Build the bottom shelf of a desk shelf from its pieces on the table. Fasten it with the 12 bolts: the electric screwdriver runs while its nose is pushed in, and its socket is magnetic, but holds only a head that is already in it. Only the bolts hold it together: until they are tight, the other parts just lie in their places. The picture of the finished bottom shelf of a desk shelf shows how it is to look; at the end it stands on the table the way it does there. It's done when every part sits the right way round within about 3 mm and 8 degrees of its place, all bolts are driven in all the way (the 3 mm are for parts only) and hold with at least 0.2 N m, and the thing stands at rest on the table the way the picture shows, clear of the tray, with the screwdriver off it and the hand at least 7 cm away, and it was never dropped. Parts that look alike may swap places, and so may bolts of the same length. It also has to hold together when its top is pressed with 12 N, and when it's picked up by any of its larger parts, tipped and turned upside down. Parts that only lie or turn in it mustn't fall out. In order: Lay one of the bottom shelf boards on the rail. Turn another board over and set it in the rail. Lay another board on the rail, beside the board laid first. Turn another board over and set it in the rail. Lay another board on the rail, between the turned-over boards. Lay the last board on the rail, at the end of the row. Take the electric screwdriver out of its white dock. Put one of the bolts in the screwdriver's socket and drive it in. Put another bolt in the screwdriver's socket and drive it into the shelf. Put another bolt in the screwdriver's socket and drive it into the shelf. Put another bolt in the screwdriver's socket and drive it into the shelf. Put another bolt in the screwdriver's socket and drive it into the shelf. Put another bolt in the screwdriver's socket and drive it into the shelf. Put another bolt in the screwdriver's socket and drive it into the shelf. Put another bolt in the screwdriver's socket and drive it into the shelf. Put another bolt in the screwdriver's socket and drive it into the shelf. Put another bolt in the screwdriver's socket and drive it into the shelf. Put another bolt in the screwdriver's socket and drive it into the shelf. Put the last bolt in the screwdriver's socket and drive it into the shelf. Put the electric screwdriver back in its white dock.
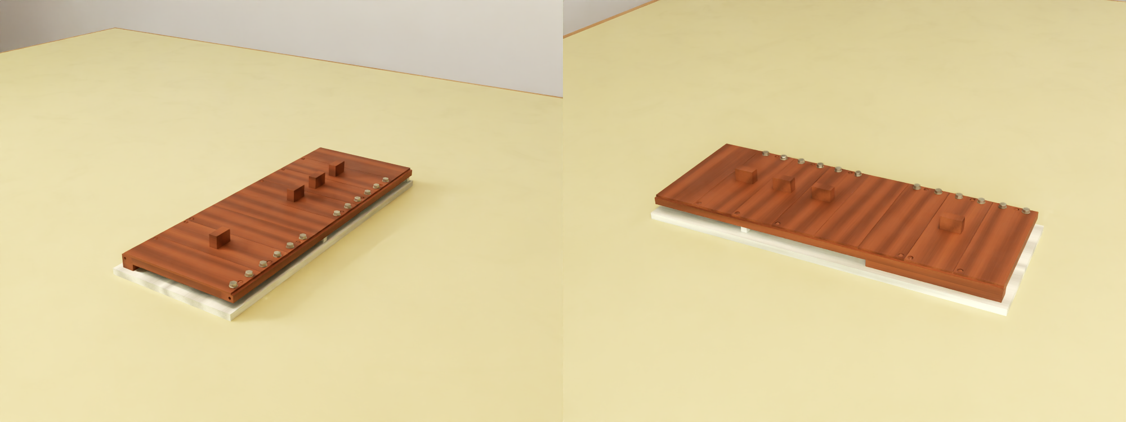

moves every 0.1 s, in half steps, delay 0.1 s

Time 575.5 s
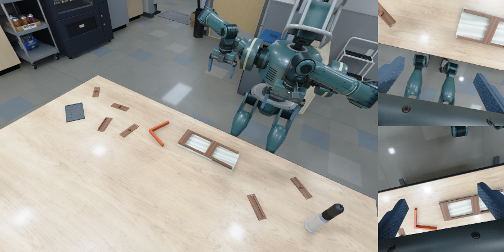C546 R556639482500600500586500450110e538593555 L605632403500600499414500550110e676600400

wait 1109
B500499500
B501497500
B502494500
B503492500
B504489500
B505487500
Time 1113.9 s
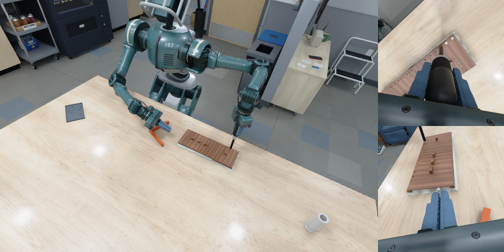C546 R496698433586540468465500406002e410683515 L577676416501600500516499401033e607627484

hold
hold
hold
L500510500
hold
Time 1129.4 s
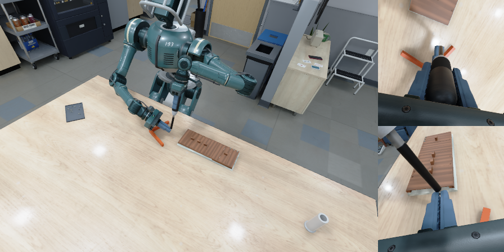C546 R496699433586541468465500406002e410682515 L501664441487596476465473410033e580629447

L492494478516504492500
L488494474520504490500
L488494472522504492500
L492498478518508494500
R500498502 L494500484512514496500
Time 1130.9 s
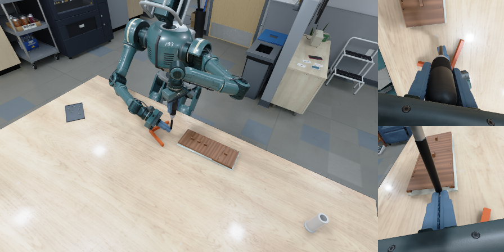C546 R496698433586541468465500406001e410682515 L498663433496600500422497437033e571631441

hold
L500500500500500500500
hold
hold
L500500500
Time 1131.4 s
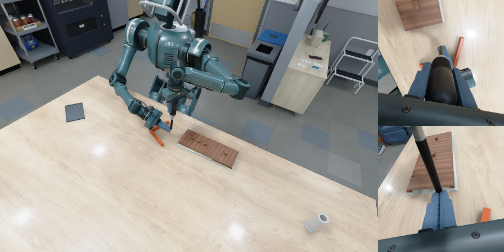C546 R496698433586541468465500406001e410682515 L498663433495600500419496441033e571631441

hold
hold
hold
hold
hold
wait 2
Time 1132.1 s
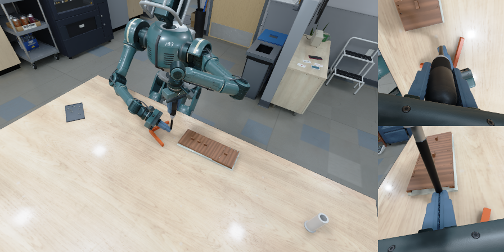C546 R496698433586541468465500406001e410682515 L498663433495600500419496441033e571631441

hold
hold
hold
hold
hold
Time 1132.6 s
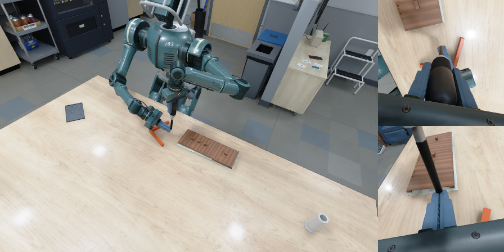C546 R496698433586541468465500406001e410682515 L498663433495600500419496441033e571631441

hold
hold
hold
hold
hold
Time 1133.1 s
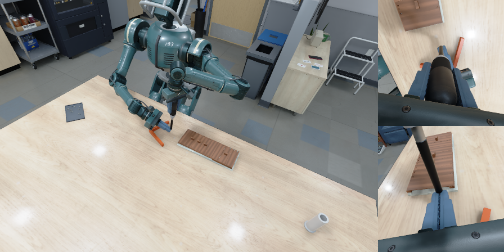C546 R496698433586541468465500406001e410682515 L498663433495600500419496441033e571631441

hold
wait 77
R500500500500498500515
R500500500500498500507
hold
hold
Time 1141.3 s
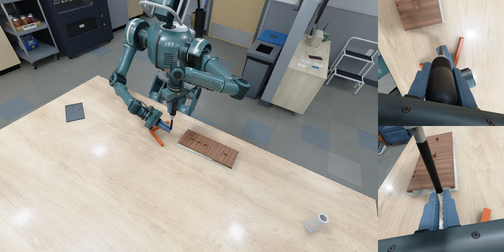C546 R496698433586540469466500406007e410682515 L498664433495600500419496441033e571631441

R496500502 L500496500
R490496504 L500490500
R478492508502502500500 L510484498
R462490512506504500500 L532482492
R446488517518508498500 L558482487500500498500
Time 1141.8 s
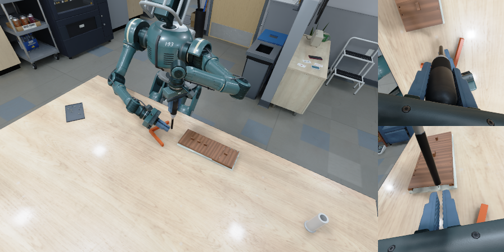C546 R491697435585541469465502406007e406682517 L501661432495600500419496441033e574630443

R430486521534514496500 L578482485
R418488525548520497500 L590486483498502498500
R412488527554524497500 L594492483
R410488525556526497500 L594496485
R408488525558528499500 L594500485500500498500
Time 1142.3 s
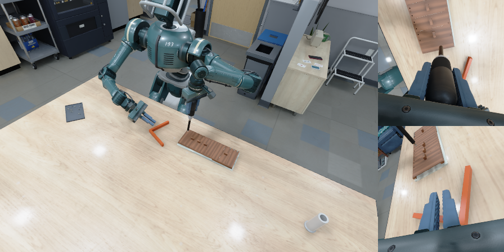C546 R471694441582550471450536421007e393678522 L522658428496600499419497442033e588629454

R410488523556530499500 L592504483500502496500
R410490523554534499500 L594508481
R410494525554536501500 L594512481
R412498523552534501500 L590514481500500498500
R410502521552536501500 L588518479e523500546
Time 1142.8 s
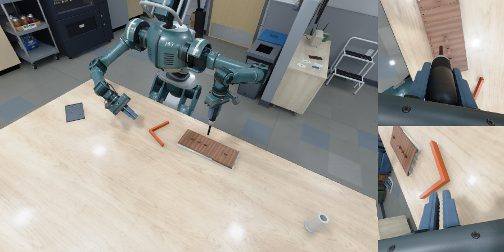C546 R443692448573564477432568473007e377668530 L551661423498600500418498443033e602627474

R410504521550538501500 L584520481500502496500
R408504525550540503500 L582522485
R408504527548542505500 L572524487
R410506527546542505500 L554526491
R410508525546544505500 L528528494
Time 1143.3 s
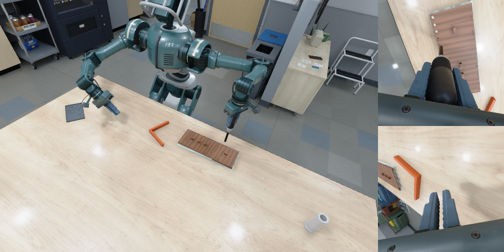C546 R418693455564575483432565532007e369660538 L571668419500600500417500444033e606625484

R410506525544546507500 L510524496498500498500
R410508525544546507500 L504516498e502506502
R410512525542546507500 L500506500
R408518525540548508500 L498502500
R408520523538550508500
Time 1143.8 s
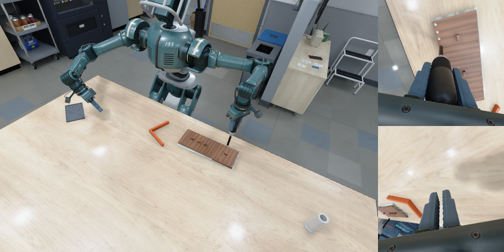C546 R393696462553584489454539580007e364653543 L572673418501600499417500444033e607626485

R406520525538552510500
R406520525536552510500
R410518525534552510500
R418522521530546512500
R436528517522536510500
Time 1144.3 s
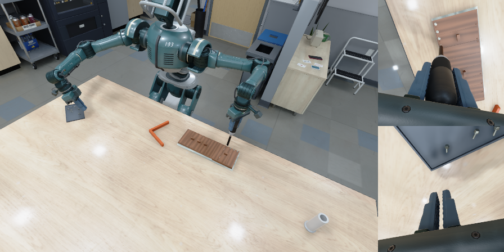C546 R369701468541591496497506600007e363649544 L572673419501600499417500444033e607626485

R458532511514524506500
R482530506
R496522500
R500512500500500502500
hold
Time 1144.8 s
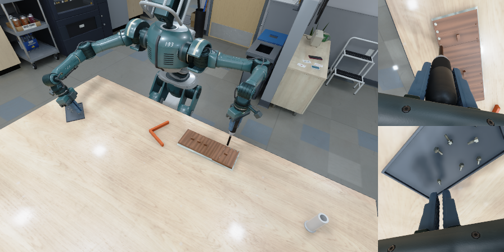C546 R363708470537593497508500600007e363651543 L572673419501600499417500444033e607626485

hold
hold
hold
hold
hold
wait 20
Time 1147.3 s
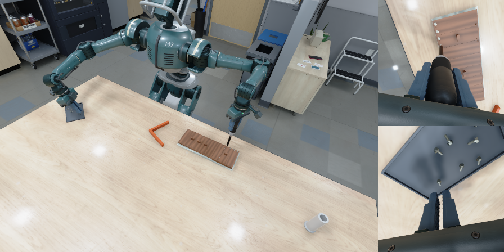C546 R363708470537593497508500600007e363651543 L572673419501600499417500444033e607626485

hold
hold
hold
hold
hold
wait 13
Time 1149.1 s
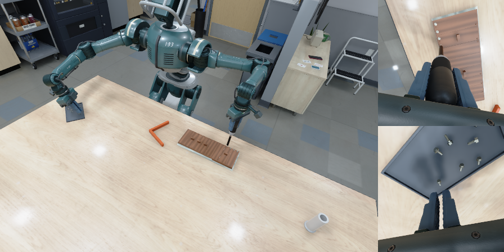C546 R363708470537593497508500600007e363651543 L572673419501600499417500444033e607626485

hold
hold
hold
hold
hold
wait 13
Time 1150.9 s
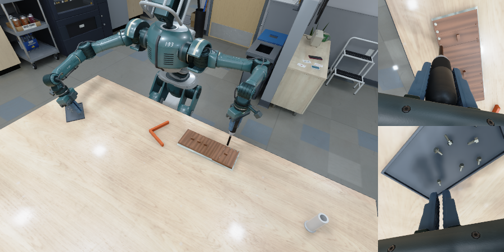C546 R363708470537593497508500600007e363651543 L572673419501600499417500444033e607626485

hold
hold
hold
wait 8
R502502500
R502508500 L502502500
